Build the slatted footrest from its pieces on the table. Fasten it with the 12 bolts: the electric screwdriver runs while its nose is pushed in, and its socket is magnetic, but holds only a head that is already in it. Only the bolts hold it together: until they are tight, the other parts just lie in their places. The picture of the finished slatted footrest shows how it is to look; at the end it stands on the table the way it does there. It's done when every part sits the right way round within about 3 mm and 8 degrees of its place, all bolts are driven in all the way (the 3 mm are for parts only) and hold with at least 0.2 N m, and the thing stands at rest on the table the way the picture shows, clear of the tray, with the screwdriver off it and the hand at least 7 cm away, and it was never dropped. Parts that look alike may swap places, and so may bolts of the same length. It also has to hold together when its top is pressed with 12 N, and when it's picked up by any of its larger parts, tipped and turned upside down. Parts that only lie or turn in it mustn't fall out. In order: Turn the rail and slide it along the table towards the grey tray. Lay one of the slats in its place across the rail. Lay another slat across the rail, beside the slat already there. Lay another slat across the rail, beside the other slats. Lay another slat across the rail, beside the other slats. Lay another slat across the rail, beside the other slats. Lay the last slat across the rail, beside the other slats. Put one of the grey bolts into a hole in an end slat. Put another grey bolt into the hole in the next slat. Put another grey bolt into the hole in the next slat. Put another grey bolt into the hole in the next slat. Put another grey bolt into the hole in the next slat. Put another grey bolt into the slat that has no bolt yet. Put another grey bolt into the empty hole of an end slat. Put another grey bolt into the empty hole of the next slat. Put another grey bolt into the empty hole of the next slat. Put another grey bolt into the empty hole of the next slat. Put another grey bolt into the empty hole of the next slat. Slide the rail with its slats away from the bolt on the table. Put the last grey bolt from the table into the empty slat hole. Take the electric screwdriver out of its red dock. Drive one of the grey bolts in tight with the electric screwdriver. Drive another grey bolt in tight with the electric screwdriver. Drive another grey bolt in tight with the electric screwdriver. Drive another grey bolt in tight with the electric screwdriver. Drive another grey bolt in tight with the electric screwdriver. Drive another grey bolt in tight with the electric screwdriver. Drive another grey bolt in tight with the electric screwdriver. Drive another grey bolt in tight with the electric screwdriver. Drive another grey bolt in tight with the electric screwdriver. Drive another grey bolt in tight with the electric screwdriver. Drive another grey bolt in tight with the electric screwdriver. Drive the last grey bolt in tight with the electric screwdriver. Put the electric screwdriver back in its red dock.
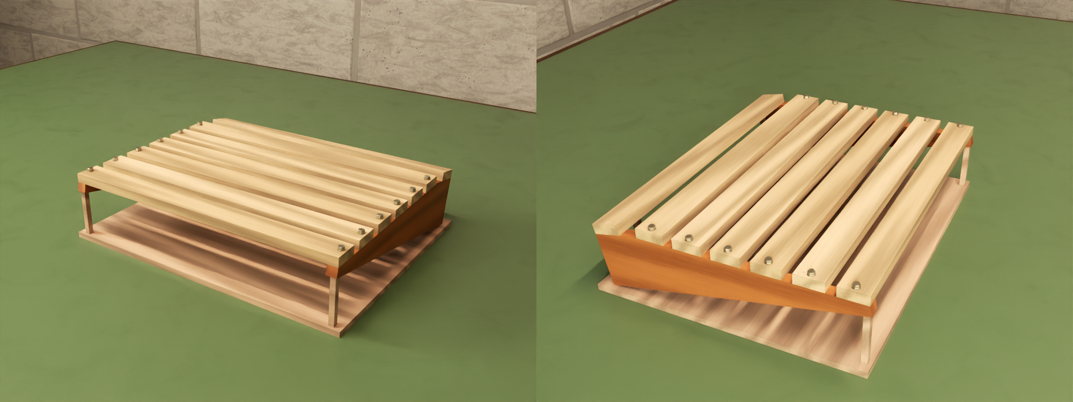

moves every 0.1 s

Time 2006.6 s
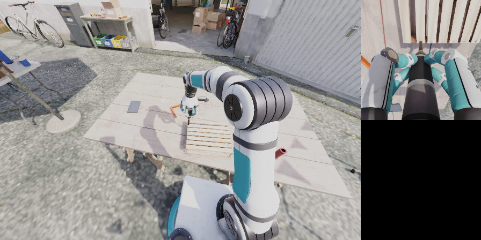C552 R514651382501600499413501451028t500477645i522492645m513517644r487517644l479493645e538546293 E513551

Rt497530479
R500502498t497530479
Rt497530479
Rt497530480
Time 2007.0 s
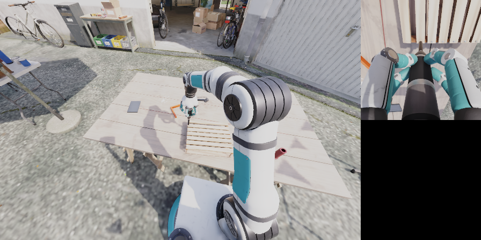C552 R514651382501600499413501451028t500477645i522492645m513517644r487517644l479493645e538546293 E513551

R501502498t497530480
Rt497530480i464509473m480473476
Rt497530480
Rt497530480
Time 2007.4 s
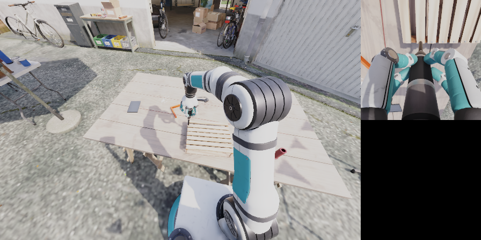C552 R514651382501600500413501451028t500477645i522492645m513517644r487517644l479493645e538546293 E513551

R501502498t497530480l539510467
Rt497530480
R501502498t497530480
Rt497530480l539509468
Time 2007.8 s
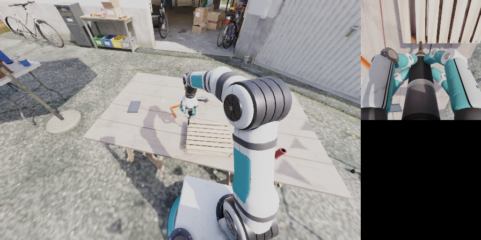C552 R514651382501600500413501451028t500477645i522492645m513517644r487517644l479493645e538546293 E513551

R501503499t497530480
Rt497530480
Rt497530480l539510467
Rt497530480
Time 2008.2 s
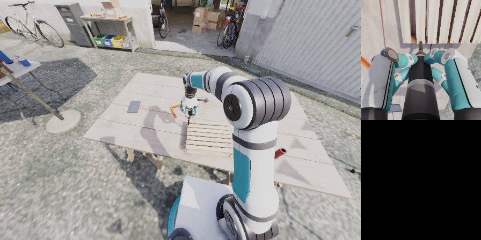C552 R514652382501600500413501451028t500477645i522492645m513517644r487517644l479493645e538546293 E513551

Rt497530480r520469471
R501503498t497530480l539509467
Rt497530480
Rt497530480l539509468
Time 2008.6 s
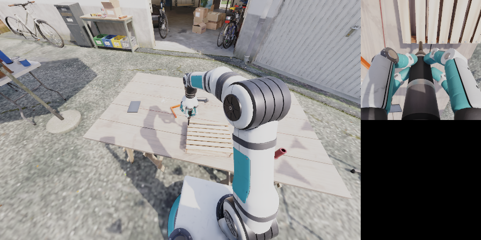C552 R514652382501600500413501451028t500477645i522492645m513517644r487517644l479493645e538546293 E513551

Rt497530480
Rt497530480
R501503498t497530480
Rt497530480
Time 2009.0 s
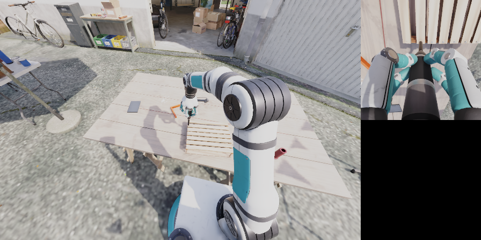C552 R514652382501600500413501451028t500477645i522492645m513517644r487517644l479493645e538546293 E513551

Rt497530480
Rt497530480
Rt497530480i464510473
R500503498t497530480
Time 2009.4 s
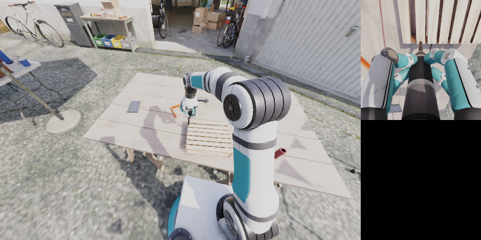C552 R514652382501600500413501451028t500477645i522492645m513517644r487517644l479493645e538546293 E513551

Rt497530480
Rt497529480
Rt497529480l539509467
R501503498t497530480
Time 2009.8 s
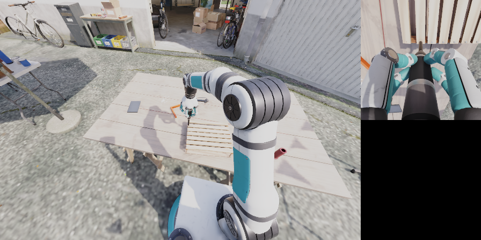C552 R514652382501600500413501451028t500477645i522492645m513517644r487517644l479492645e538546293 E513551

Rt497530480l539509468
Rt497530480
Rt497530480
Rt497530480
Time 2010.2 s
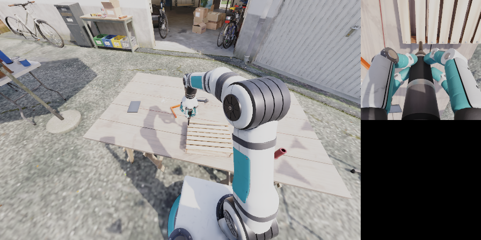C552 R514652382501600500413501451028t500477645i522492645m513517644r487517644l479492645e538546293 E513551

R501503498t497530480
Rt497530480
R501503499t497530480m480474476l539510467
Rt497530480
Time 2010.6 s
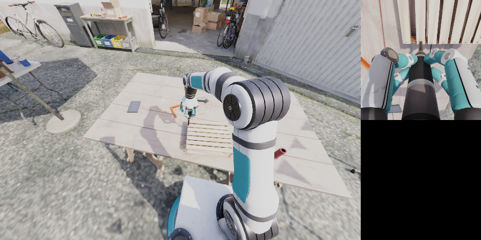C552 R514653382501600500413501451028t500477645i522492645m513517644r487517644l479492645e538546293 E513551

Rt497530480
Rt497530480
Rt497530480
Rt497530480
